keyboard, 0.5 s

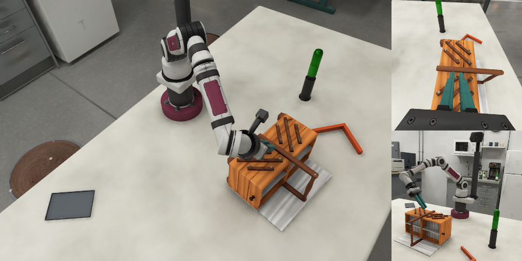R 169 725 519, 51 72 47, 67 1 -74, 10. Camera 921, -5 78 63, 100 6 0

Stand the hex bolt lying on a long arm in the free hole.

> d30 r43 w31 k4 q4 j20
